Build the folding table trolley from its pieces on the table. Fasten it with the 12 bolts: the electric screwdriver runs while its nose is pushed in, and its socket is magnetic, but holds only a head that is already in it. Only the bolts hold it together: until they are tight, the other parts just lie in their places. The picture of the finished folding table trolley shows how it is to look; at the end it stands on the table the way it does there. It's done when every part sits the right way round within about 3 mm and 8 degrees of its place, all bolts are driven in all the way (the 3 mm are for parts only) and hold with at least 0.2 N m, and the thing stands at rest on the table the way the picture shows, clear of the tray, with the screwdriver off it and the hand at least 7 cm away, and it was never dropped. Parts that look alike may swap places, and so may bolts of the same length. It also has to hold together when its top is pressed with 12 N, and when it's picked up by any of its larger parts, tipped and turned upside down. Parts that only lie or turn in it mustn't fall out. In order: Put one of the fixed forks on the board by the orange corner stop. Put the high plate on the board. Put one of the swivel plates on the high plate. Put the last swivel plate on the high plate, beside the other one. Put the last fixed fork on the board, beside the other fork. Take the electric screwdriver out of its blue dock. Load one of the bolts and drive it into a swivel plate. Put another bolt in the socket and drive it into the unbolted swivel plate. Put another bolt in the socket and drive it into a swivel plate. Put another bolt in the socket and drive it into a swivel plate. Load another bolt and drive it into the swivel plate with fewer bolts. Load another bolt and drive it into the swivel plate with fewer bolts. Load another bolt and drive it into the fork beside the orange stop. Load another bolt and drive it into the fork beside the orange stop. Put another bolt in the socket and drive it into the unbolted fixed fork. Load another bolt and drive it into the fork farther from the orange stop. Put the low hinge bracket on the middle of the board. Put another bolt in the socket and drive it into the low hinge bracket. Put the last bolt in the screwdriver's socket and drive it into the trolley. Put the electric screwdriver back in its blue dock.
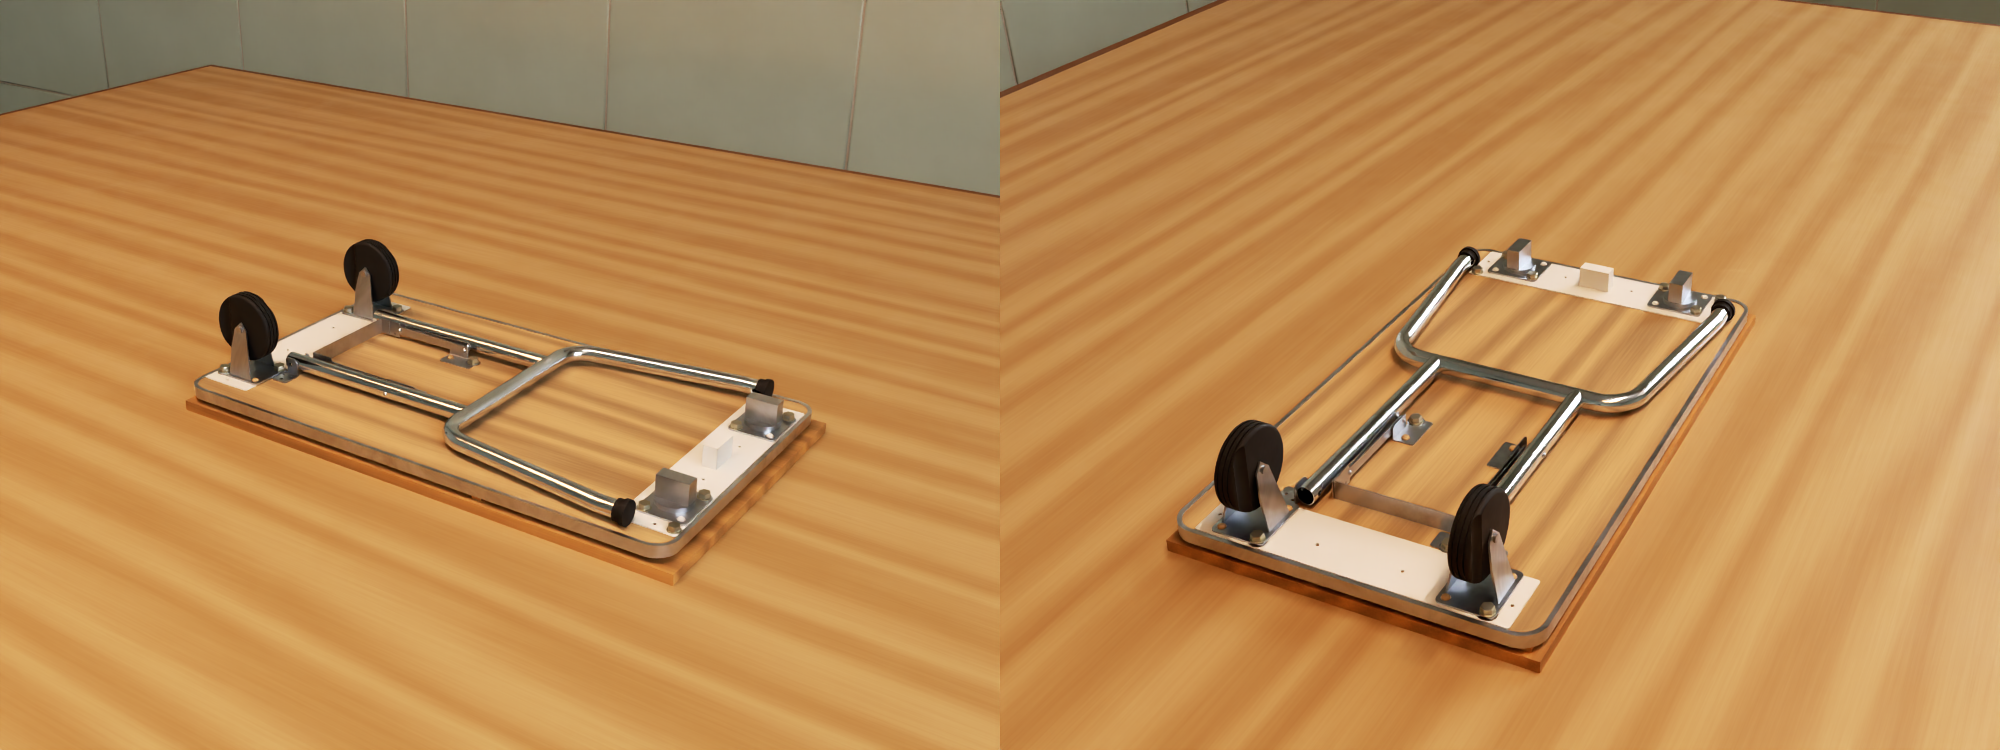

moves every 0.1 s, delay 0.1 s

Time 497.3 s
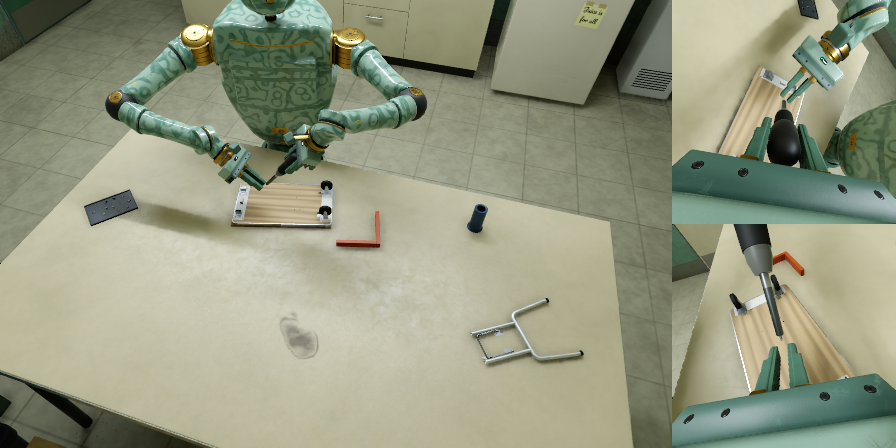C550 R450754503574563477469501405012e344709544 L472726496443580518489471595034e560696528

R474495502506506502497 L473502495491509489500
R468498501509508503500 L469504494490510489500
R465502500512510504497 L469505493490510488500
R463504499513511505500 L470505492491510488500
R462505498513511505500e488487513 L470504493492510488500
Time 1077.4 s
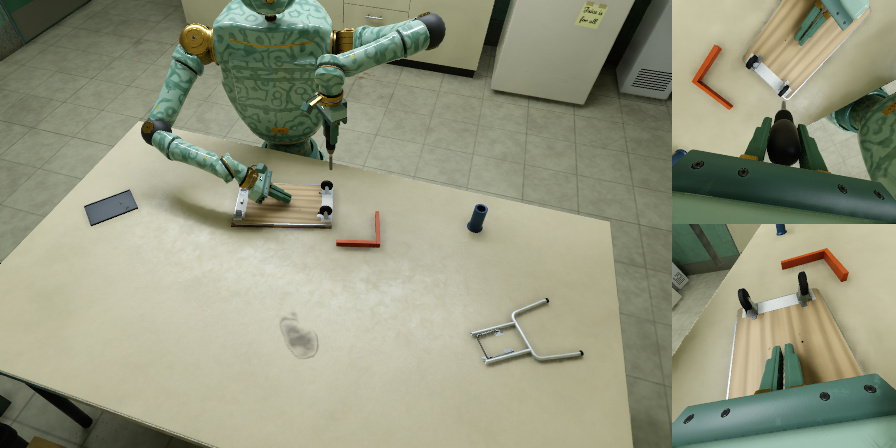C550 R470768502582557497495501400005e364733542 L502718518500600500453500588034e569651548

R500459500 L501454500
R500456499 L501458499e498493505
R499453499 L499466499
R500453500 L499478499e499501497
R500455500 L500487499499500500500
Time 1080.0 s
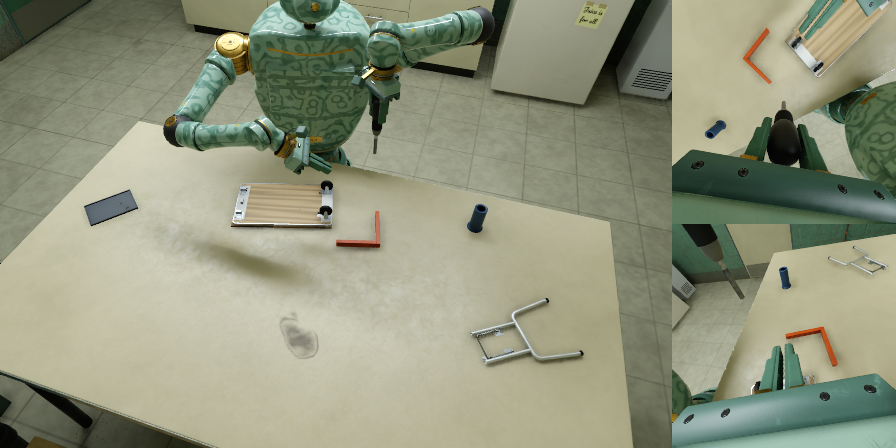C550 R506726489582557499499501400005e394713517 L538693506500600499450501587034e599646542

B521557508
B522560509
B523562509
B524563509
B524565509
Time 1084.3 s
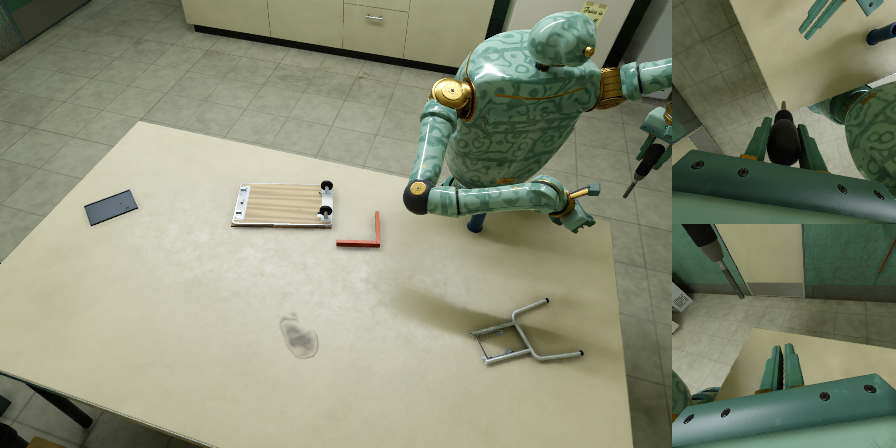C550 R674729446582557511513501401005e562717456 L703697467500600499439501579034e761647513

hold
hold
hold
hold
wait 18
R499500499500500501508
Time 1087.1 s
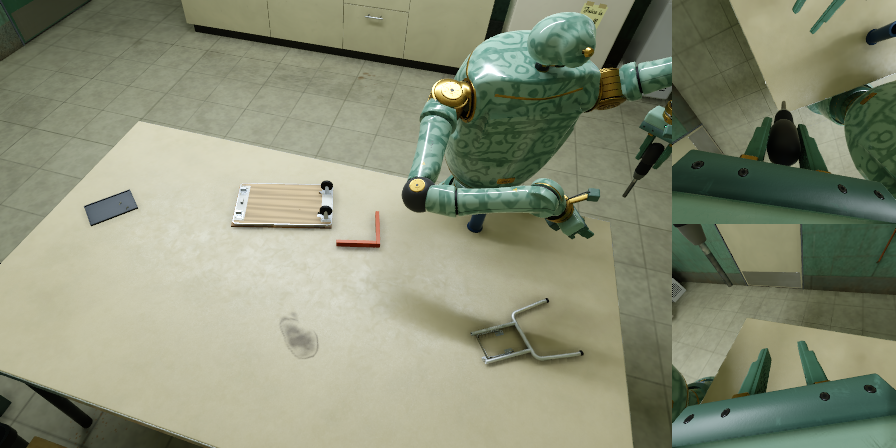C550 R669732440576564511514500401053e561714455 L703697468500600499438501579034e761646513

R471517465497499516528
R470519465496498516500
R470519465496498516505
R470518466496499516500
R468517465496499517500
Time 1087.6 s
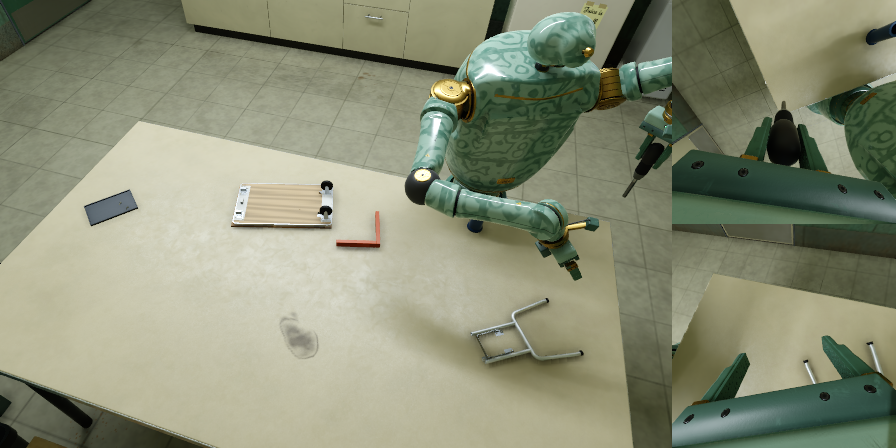C550 R653742421555583508517498402101e562705453 L703697468500600499438501579034e761646513

R469517466496498517500
R469517465497498517500
R469516465497498517500
R469516464497498517500
R470516465496498516500
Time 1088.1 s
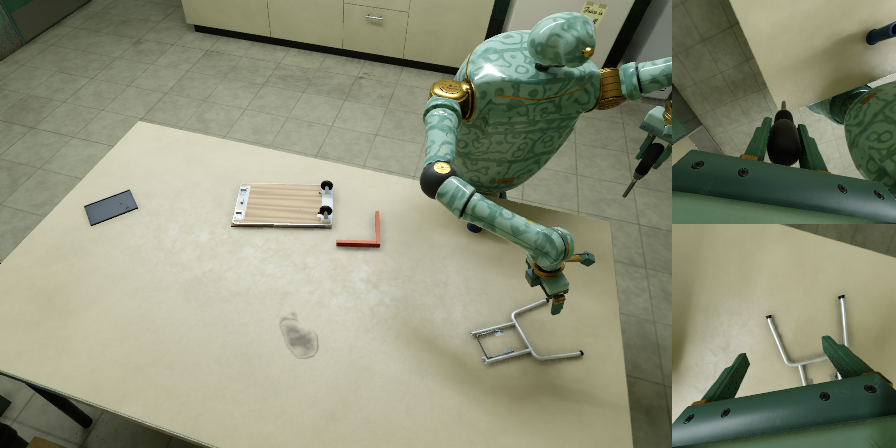C550 R637752402527596505522499402101e570696450 L703697468500600499438501579034e761646513

R472515467496498515500
R474514471497498514500
R480511477498499512500
R487508484498499508500
R492505491498499505500
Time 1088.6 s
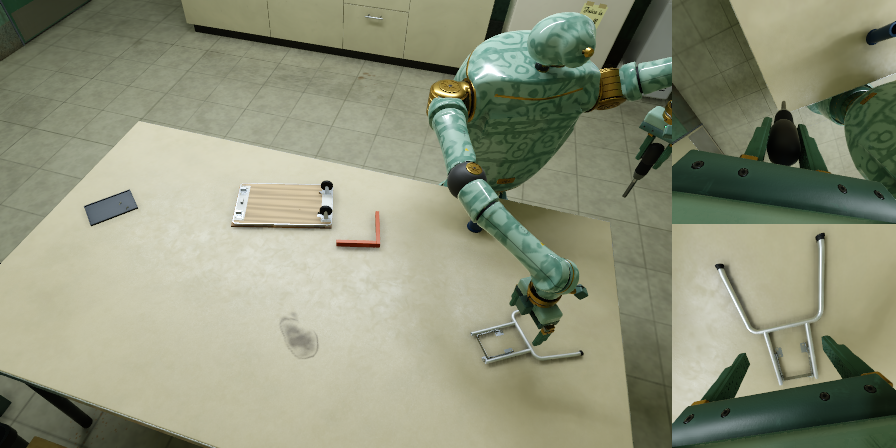C550 R623759386503600502525501403101e586695449 L703697467500600499438501579034e761646513

hold
hold
hold
hold
hold
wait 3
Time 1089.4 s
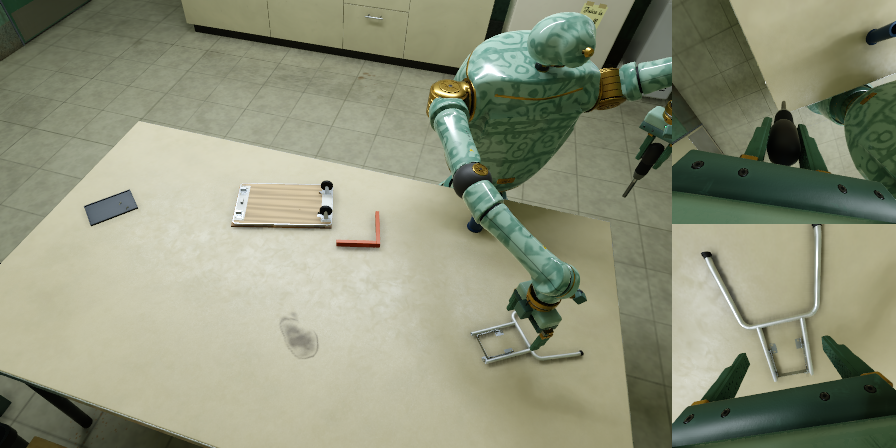C550 R622760385500600500525500403101e590696449 L703697468500600499438501579034e761646513

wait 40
R500500500
R500503501
R500508502
R499514501
R500518500
R501520501
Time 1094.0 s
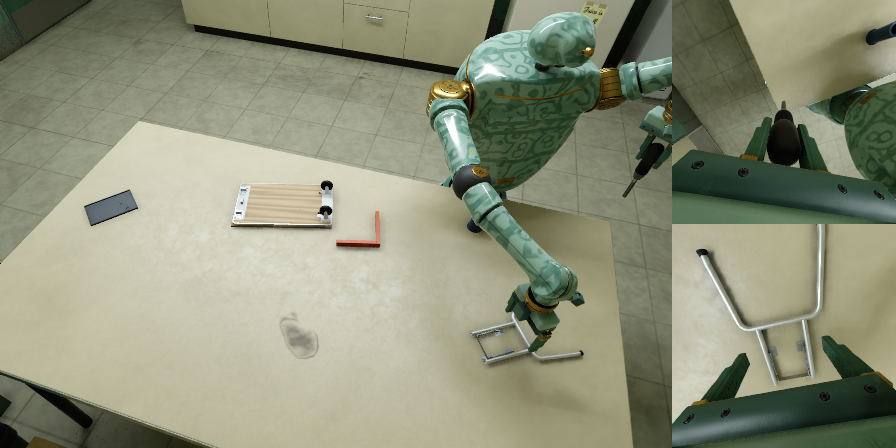C550 R622763385500600500525500403101e590698449 L703697468500600499438501579034e761646513

R501519501
R500517501 L500498501
R500514501499501499500
R499510501
R498506500500500500500
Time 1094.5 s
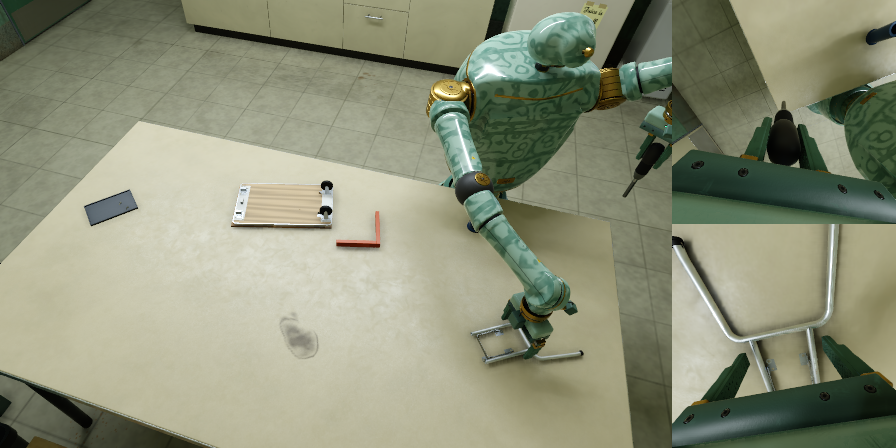C550 R623773385501600500525500403101e592704450 L703696468500600499438501579034e761646514

R499503500
R501502500
hold
hold
R500499501500500500460
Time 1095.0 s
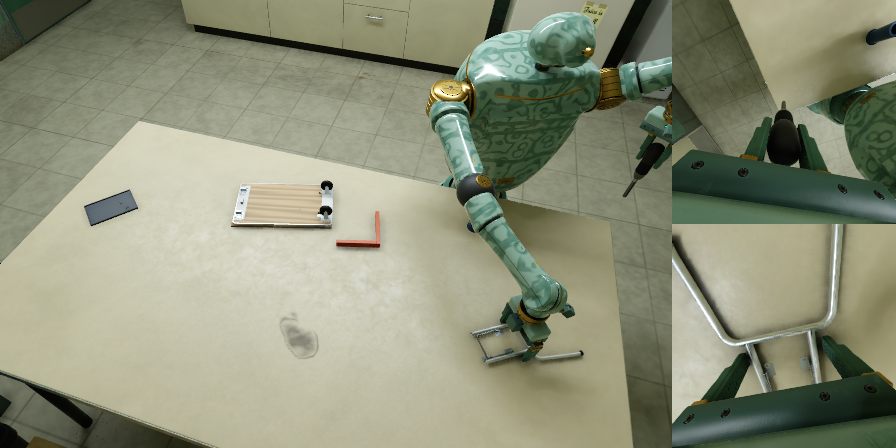C550 R622776385501600500525500403101e594706450 L703696468500600499438501579034e761646514

R499499501500500500460
R499499501500500500460
R500499500499500500490
R500499500499500500490
R500499500500500500490
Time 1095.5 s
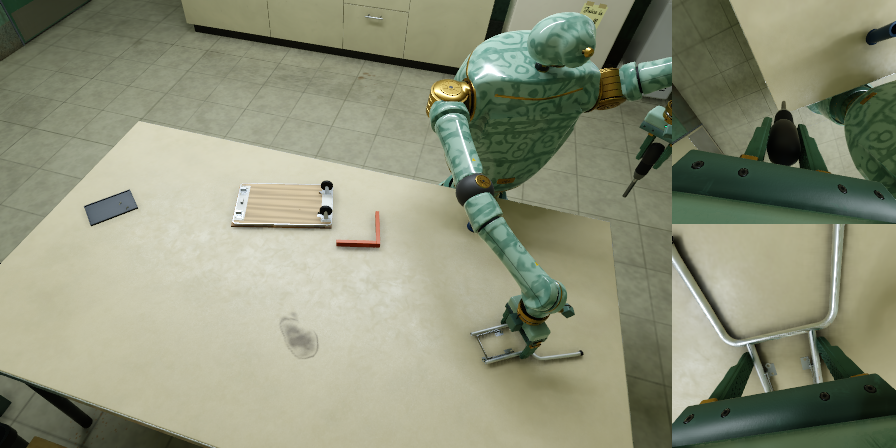C550 R622776385501600500525500403088e593705450 L703696468500600499438501579034e761646514

hold
hold
R500499501
hold
hold
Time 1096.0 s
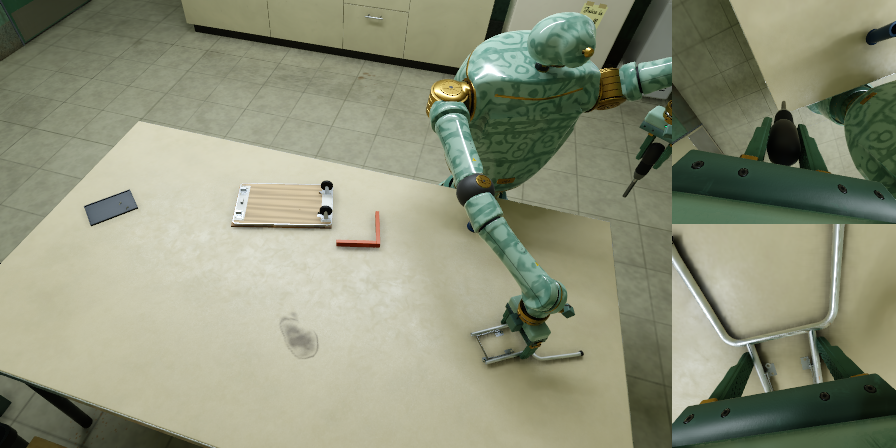C550 R622776385501600500525500403088e594706450 L703696468500600499438501579034e761646514

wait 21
R500496501
R500492501
R499485501
R499479500
R497475502500502500500
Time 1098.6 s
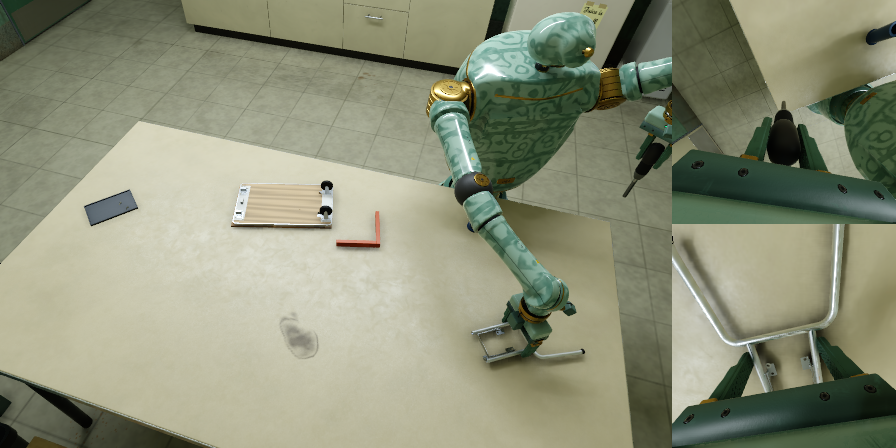C550 R622773385501600500525500403088e592703449 L703697467500600499438501579034e761646514

R493476506500505500500
R486481512500509500500
R480488517500512499500
R475493521501516499500
R472496523501518499500
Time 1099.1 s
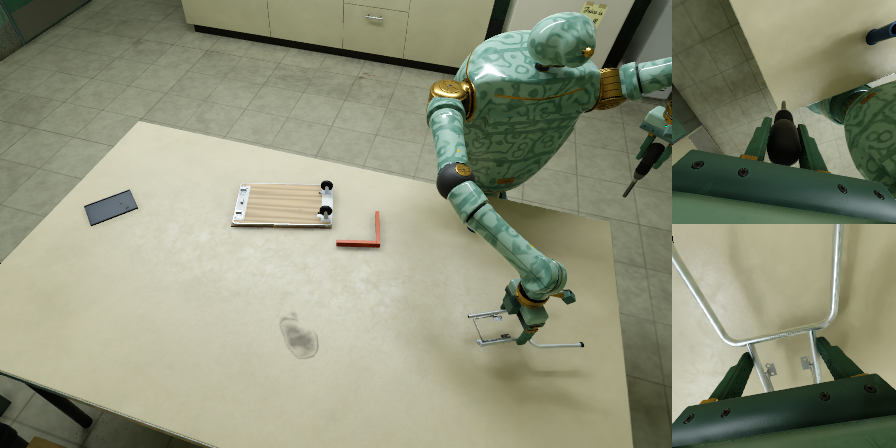C550 R617762389500600499513499401088e577696449 L703697468500600499438501579034e761646514

R471498523501519500500
R471499522501519500500
R471499521501519500500
R470498521500518500500
R469498522500518500500
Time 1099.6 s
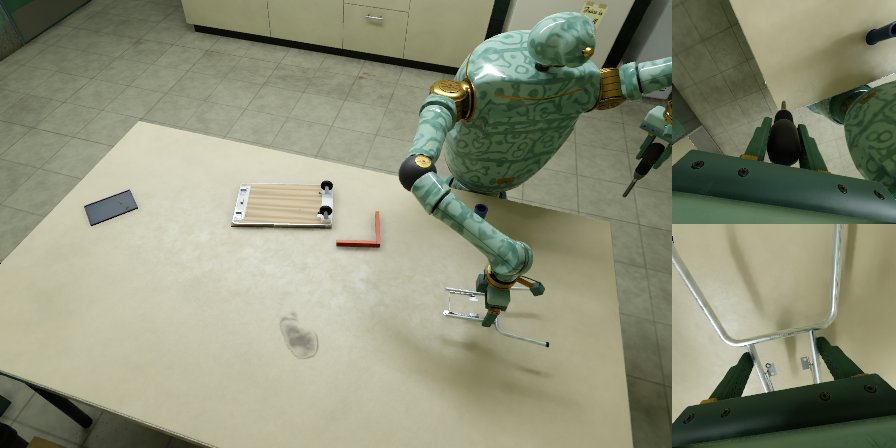C550 R602762401501600499479500402088e555694455 L703696468500600499438501579034e761646514

R470499523500519500500
R471500524501519500500
R471499525501518500500
R472498524500518500500
R472498523500519500500
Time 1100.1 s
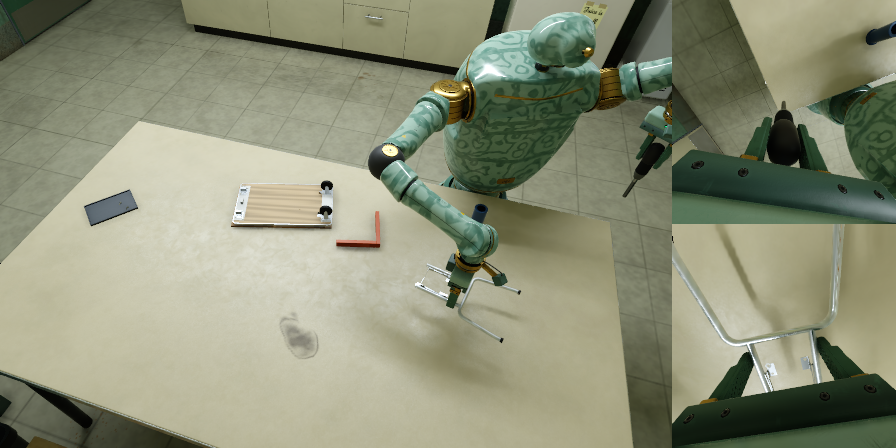C550 R585761413500600499446499416088e537694466 L703697467500600499438501579034e761646514

R472498522501519500500
R472498522501518500500
R472498522500518500500
R470499523500518500500
R471499522500518500500
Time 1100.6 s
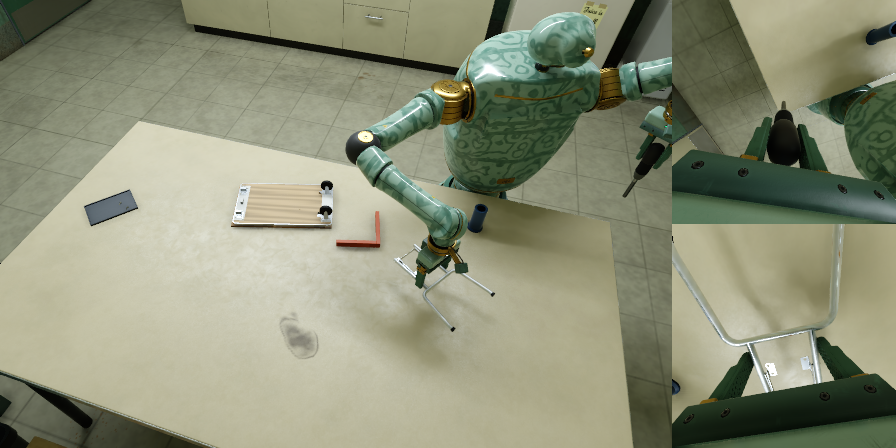C550 R570760425500600499420499440088e523695479 L703697467500600499438501579034e761646514

R471499523501519500500
R472498523501518500500
R471498523500518500500
R470499523500519500500
R470499524500519500500
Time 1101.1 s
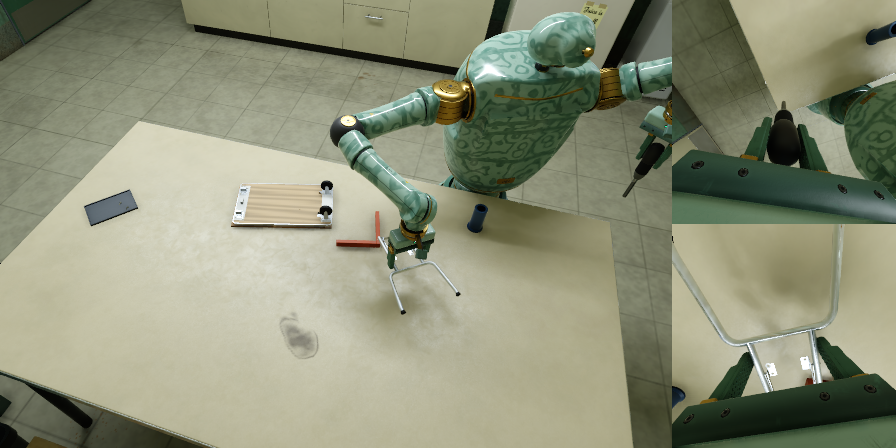C550 R555760437500600499405500470088e514695496 L703696468500600499438501579034e761646514

R472498524500518500500
R473498523500518500500
R473497523501519500500
R471497523501519500500
R471498523500518501500
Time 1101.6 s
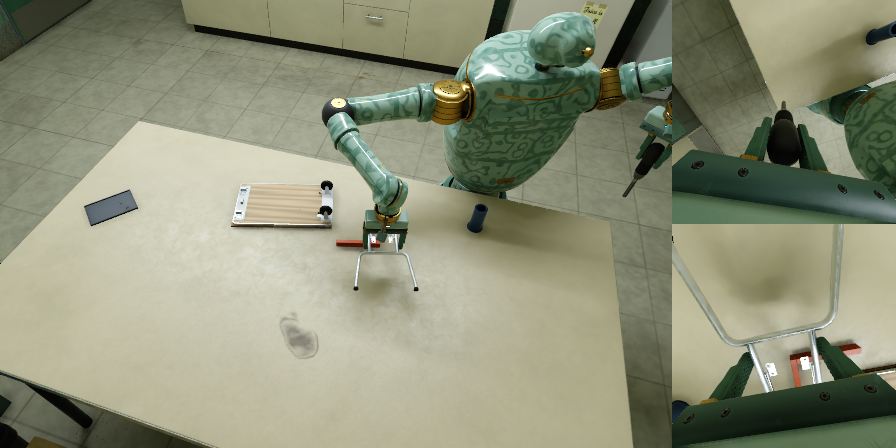C550 R539759450500600499400500506088e508694514 L703696468500600499438501579034e761646514

R469501523500518501500
R470501523500518500500
R472499523500519500500
R473498523500519500500
R473498523500518500500
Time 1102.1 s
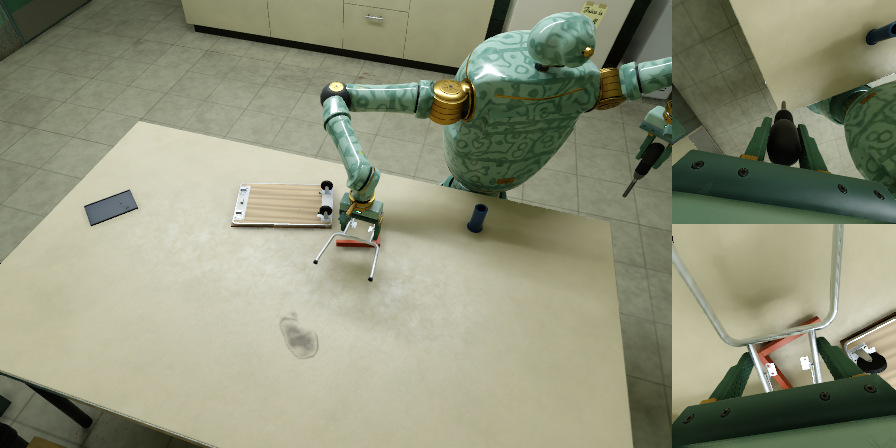C550 R523759462499600499408500540088e508692531 L703696468500600499438501579034e761646514

R472498523500518500500e504501526
R471498523500518501500
R471498522500518501500
R471498522501518500500
R471497522500519500500
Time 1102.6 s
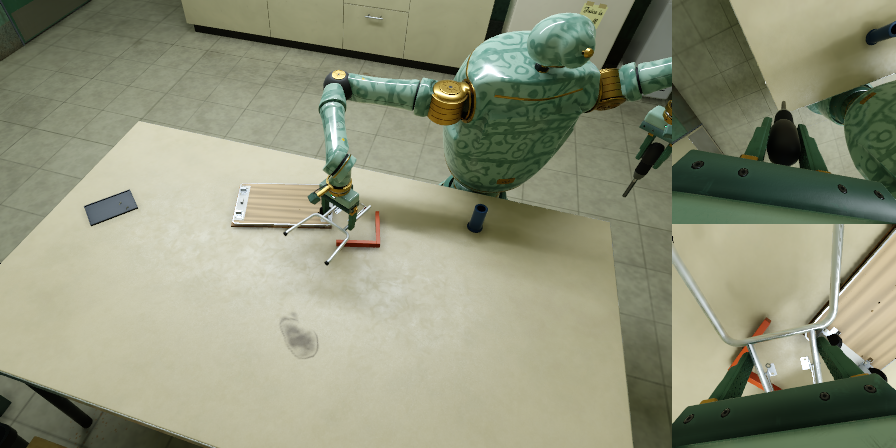C550 R508759474499600499427500568088e510692545 L703696468500600499438501579034e761646514

R471497521500519501500e505503517
R472497522500518501500
R473497522500518500500
R472498523500518500500
R472499523500518500500
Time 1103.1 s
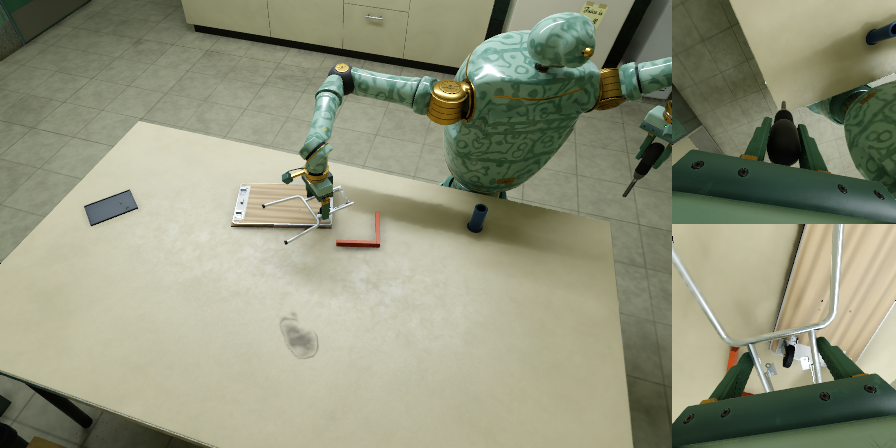C550 R493757485499600500455500589088e512692554 L703696468500600499438501579034e761646514

R471499523500519501500e503503509
R471500522500519501500
R473501521500517501500
R475502520501516500500
R481507516501513500500
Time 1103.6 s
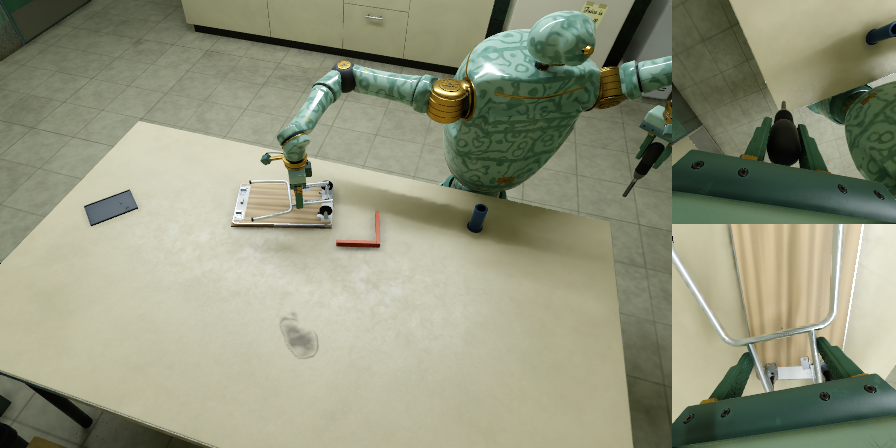C550 R477758497499600500488500599088e514693559 L703696468500600499438501579034e761646514

R487515512500509501500
R492518507500504501500e501512500
R496518503
R499515500
R500510500
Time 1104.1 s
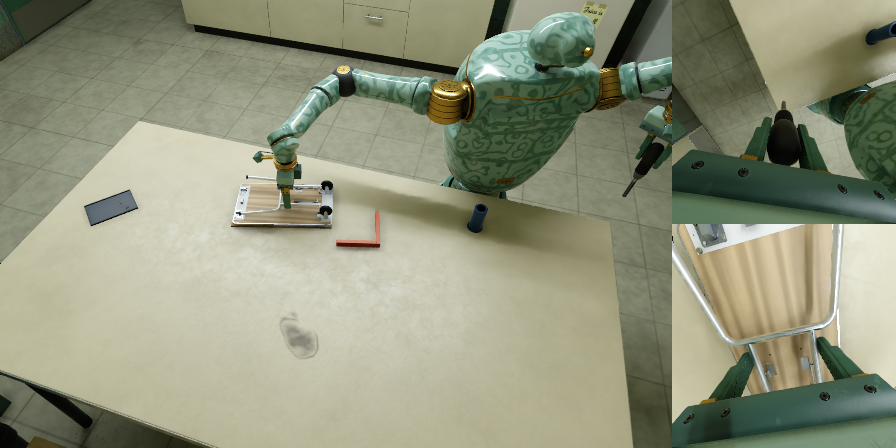C550 R471765502499600501502499600088e514697558 L703697468500600499438501579034e761647514

R500505501
hold
hold
R500499500
hold
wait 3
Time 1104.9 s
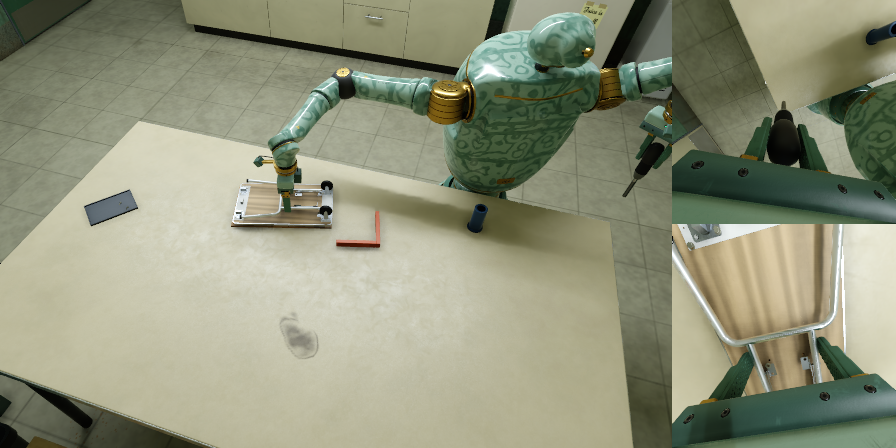C550 R471768502499600501502499600088e514698558 L703696468500600499438501579034e761646514

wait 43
R500500501499501500500
R500500501498502499500
R500501501
R500503501
R500504500
R500504499
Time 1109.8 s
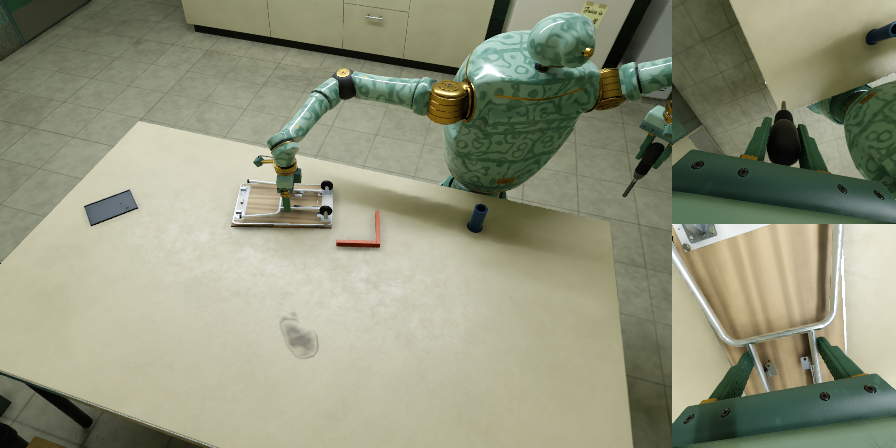C550 R471769502500600499504501600088e514699558 L703696468500600499438501579034e761646514

R501504500
R501504500
R501504500
R500503500
R500502500
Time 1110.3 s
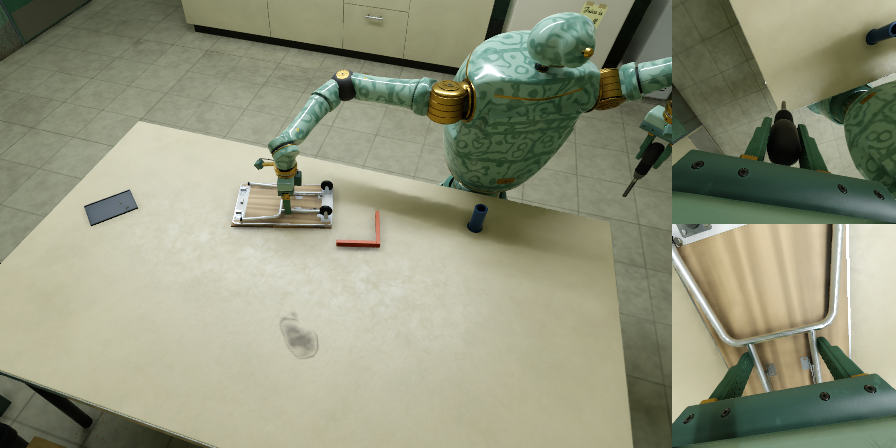C550 R471772502500600499504501600088e514700558 L703696468500600499438501579034e761646514

hold
R501502500
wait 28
R501502500499500500517
hold
hold
hold
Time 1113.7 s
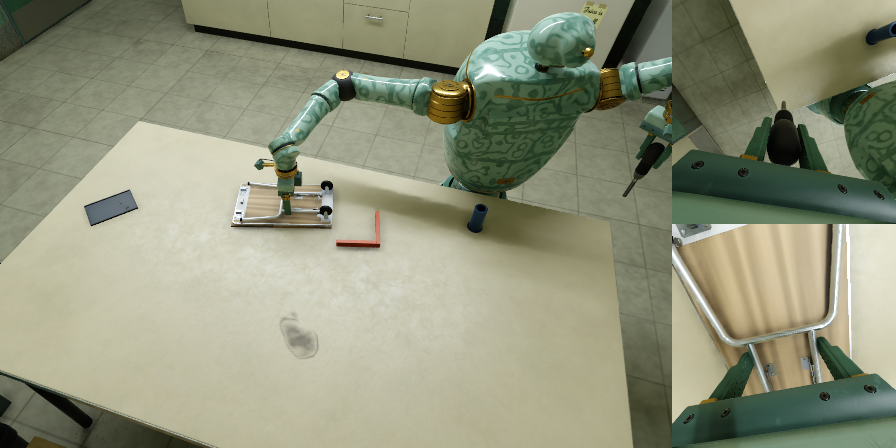C550 R471772502499600500504500600088e514700558 L703696468500600499438501579034e761646514

hold
hold
hold
hold
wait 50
R500498500
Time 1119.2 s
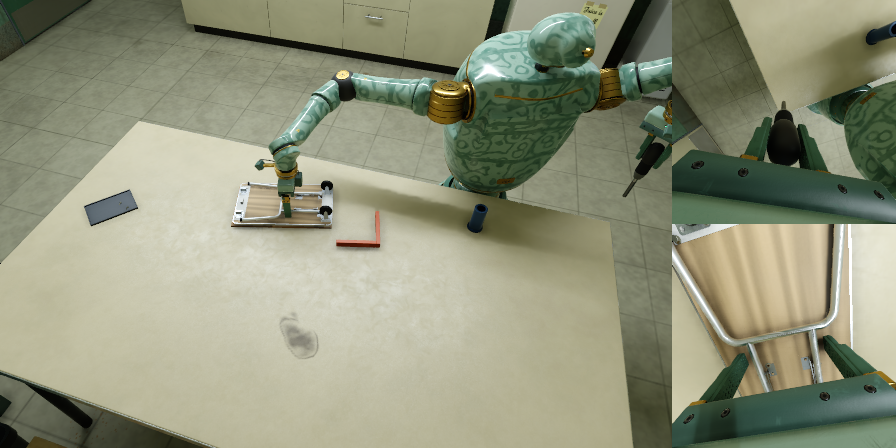C550 R471772502499600499504501600105e514700558 L703696468500600499438501579034e761646514

R499495500
R499488501
R499481501
R499473500501501500500e500490502
R500468499
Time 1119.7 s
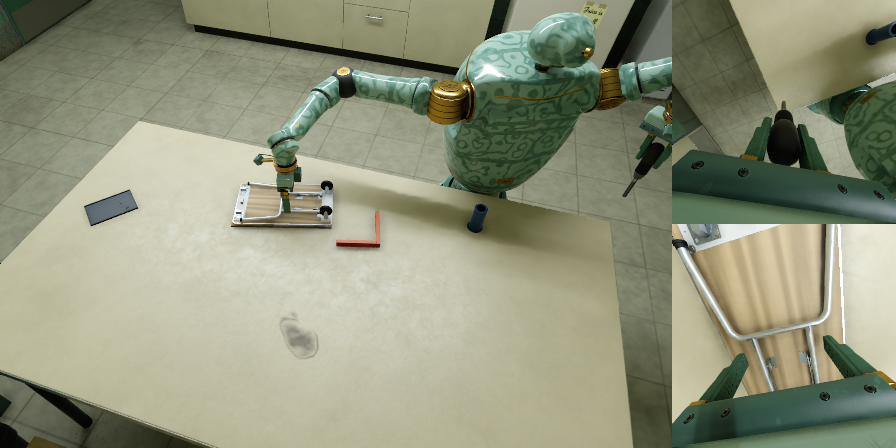C550 R471766502499600499504501600105e514698558 L703696468500600499438501579034e761646514

R500468500
R500471501
R500479501
R501488501
R501494500
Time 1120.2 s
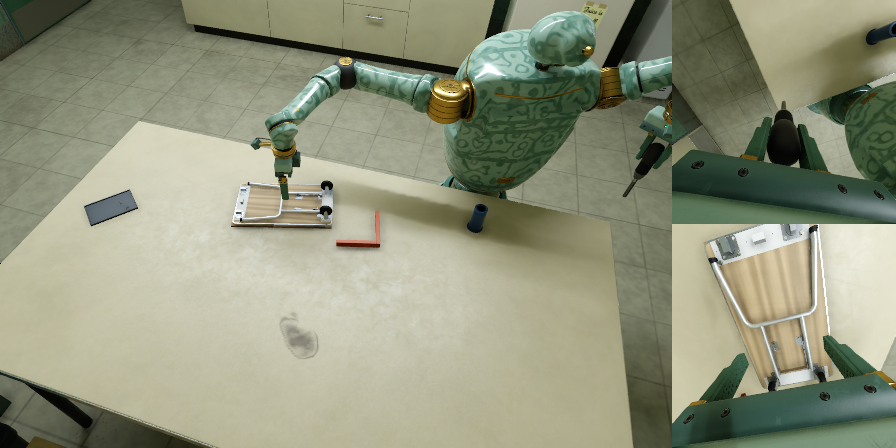C550 R471752502499600500504500600105e514691559 L703696468500600499438501579034e761646513

hold
hold
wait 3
B499498500
B498495499
B497492499
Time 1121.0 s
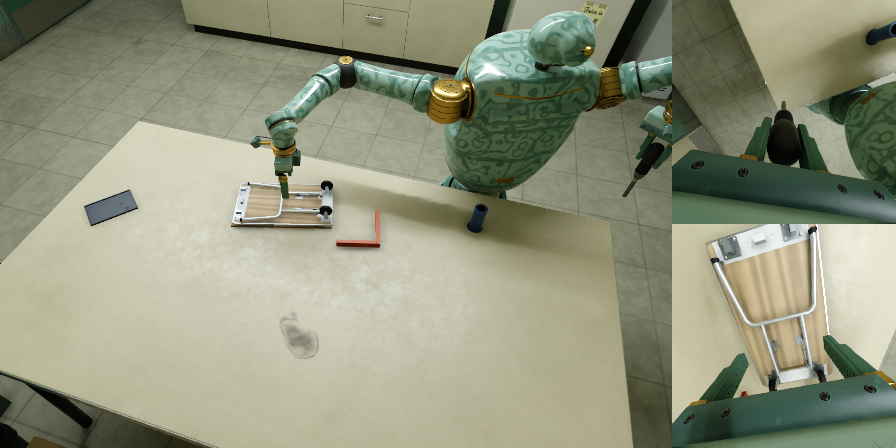C550 R471751502499600500504500600105e514690560 L703697468500600499438501579034e760646514

B496490499
B495487498
B495485498
B494482498
B492479497
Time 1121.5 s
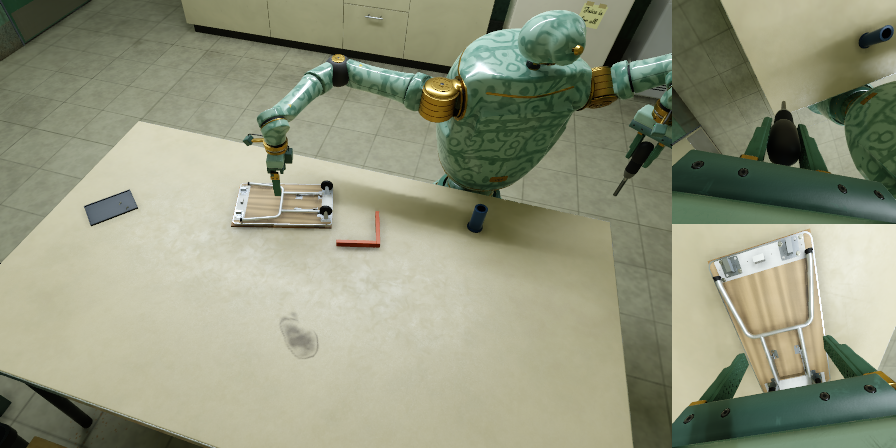C550 R464751504499600500505500600105e508690562 L696696469500600499439501579034e754646514

B491476497
B490475497
B489473496
B489470496
B488468496
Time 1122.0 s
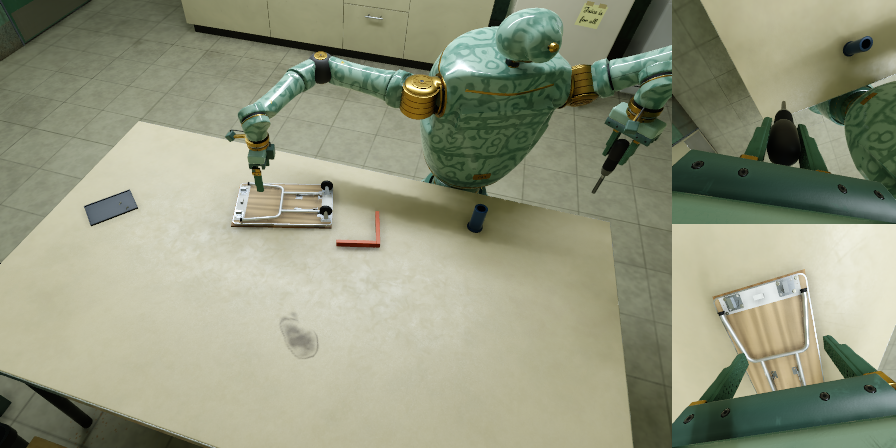C550 R450751509499600500506500600105e494690566 L682696471500600499440501580034e740646516

B487466495
B487464495
B486463495
B485461495
B485459495
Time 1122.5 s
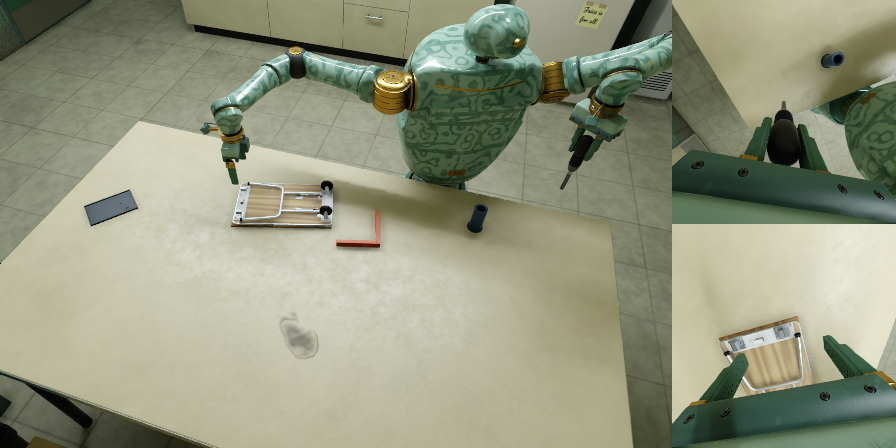C550 R429751517499600500508500600105e475690573 L660696475500600499441501581034e719646519

B484457494
B483457494
B483456494
B483455494
B483454494
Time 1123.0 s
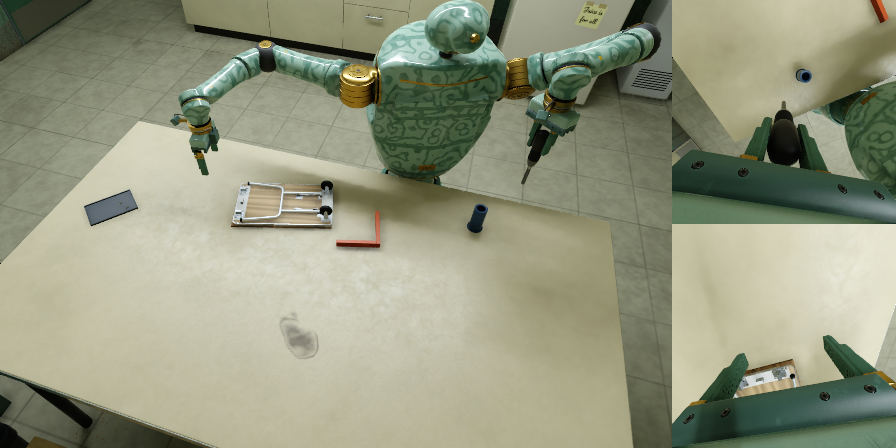C550 R404751528499600500510500599105e451690583 L634696480500600499443501582034e694646523

B482453494
B482453494
B482453494
B482452494
B482452493
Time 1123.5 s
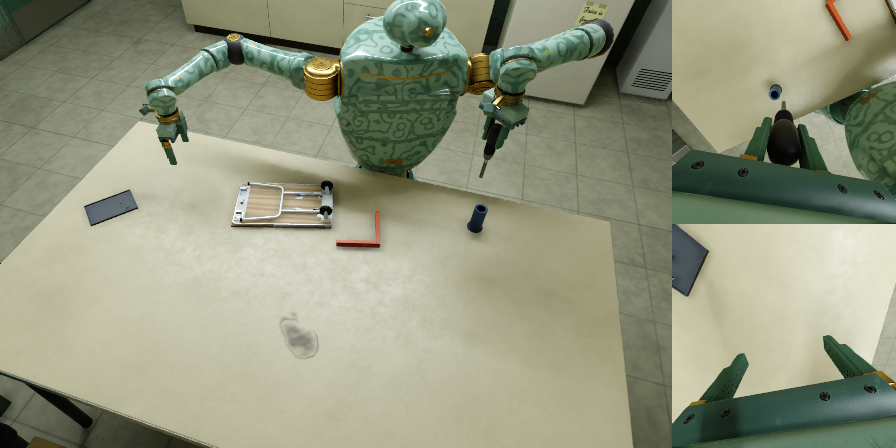C550 R377751539499600500512500599105e425690593 L606696487500600499445501583034e667646528

B482452493
B482452494
B482453494
B482453494
B482454494
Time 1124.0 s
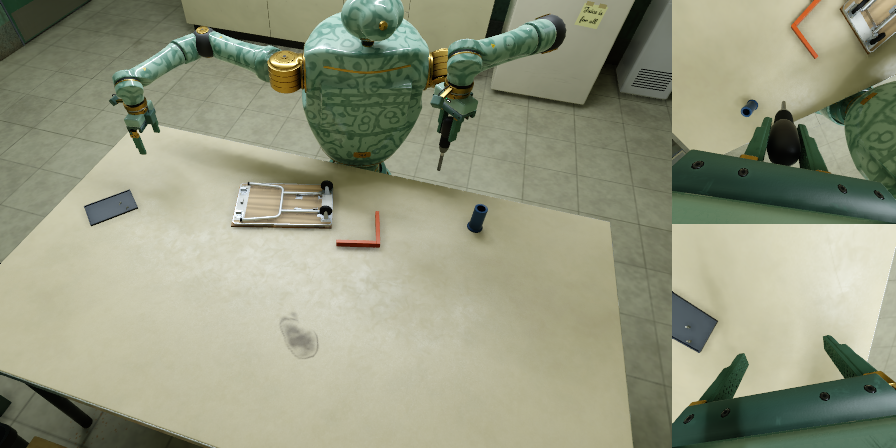C550 R350751552499600500515500599105e399690605 L577696494500600499447501585034e639646534

B483456494
B484457494
B484457494
B484459494
B485459495
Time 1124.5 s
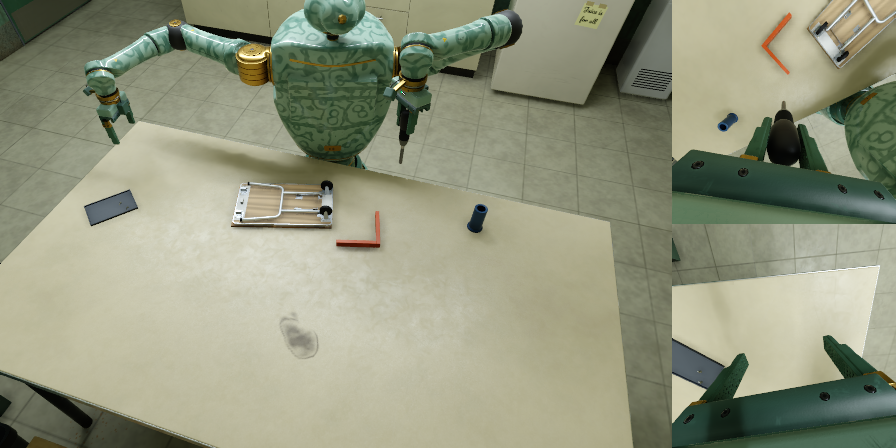C550 R325751564499600500517500599105e375690616 L551696501500600499449501586034e614646539

B486462495
B486464495
B487466495
B487466496
B488468496
